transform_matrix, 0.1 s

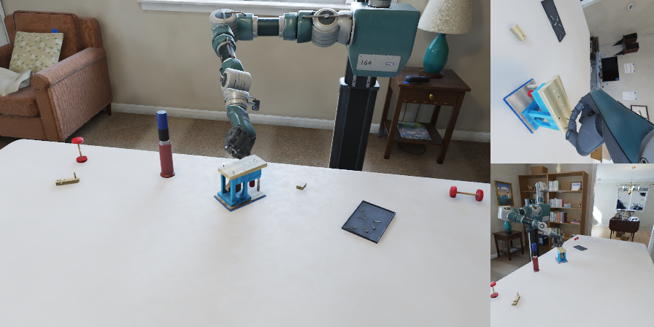R 524 -406 126, 46 -39 -80, 64 77 0, 0, tips 17 41 106, 19 54 108, 6 43 71, -10 41 63, -22 40 57. Base. Camera 1442 -235 662, -85 -12 -51, -15 99 1
matrix: -0.613 0.643 0.459 0.524 0.513 0.766 -0.389 -0.406 -0.601 -0.003 -0.799 0.126; gripper: 0.000; thumb: 0.017 0.041 0.106; index: 0.019 0.054 0.108; middle: 0.006 0.043 0.071; ring: -0.010 0.041 0.063; little: -0.022 0.040 0.057
base: 0.000 0.000 0.000

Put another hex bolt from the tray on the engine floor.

matrix: -0.685 0.520 0.510 0.525 0.416 0.854 -0.313 -0.405 -0.598 -0.003 -0.801 0.119; thumb: 0.017 0.042 0.105; index: 0.019 0.052 0.107; middle: 0.006 0.044 0.071; little: -0.021 0.040 0.057
